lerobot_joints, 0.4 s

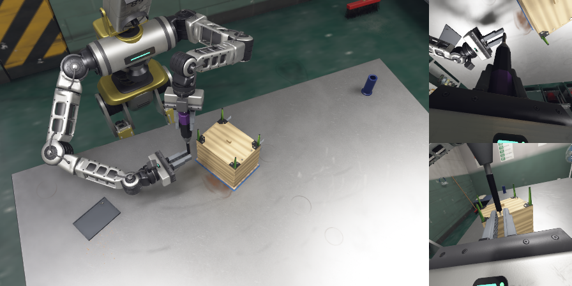R joints 47 39 -59 88 -31 51 -91, 463 -19 959, -1 100 -1, 100 1 0, 12. L joints 104 14 -70 84 91 -99 34, 468 -14 1135, 25 -19 -95, 62 78 1, 34. Torso joints 381. Base. Camera 1176 -326 2148, -49 29 -82, 52 85 -1
{"right_j1.pos": 46.9, "right_j2.pos": 39.4, "right_j3.pos": -59.0, "right_j4.pos": 87.7, "right_j5.pos": -31.4, "right_j6.pos": 50.9, "right_j7.pos": -91.1, "right_grip.pos": 11, "left_j1.pos": 104.2, "left_j2.pos": 13.6, "left_j3.pos": -70.1, "left_j4.pos": 84.3, "left_j5.pos": 91.5, "left_j6.pos": -99.3, "left_j7.pos": 34.0, "left_grip.pos": 31, "t1.pos": 380.8, "forward.pos": 0.0, "left.pos": 0.0, "turn_left.pos": 0.0}

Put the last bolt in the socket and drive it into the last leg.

{"right_j1.pos": 46.7, "right_j2.pos": 46.3, "right_j3.pos": -59.3, "right_j4.pos": 90.4, "right_j5.pos": -32.8, "right_j6.pos": 52.1, "right_j7.pos": -88.7, "right_grip.pos": 11, "left_j1.pos": 105.9, "left_j2.pos": 15.6, "left_j3.pos": -68.0, "left_j4.pos": 85.5, "left_j5.pos": 93.5, "left_j6.pos": -101.9, "left_j7.pos": 34.1, "left_grip.pos": 21, "t1.pos": 381.0, "forward.pos": -0.1, "left.pos": 0.0, "turn_left.pos": 0.0}
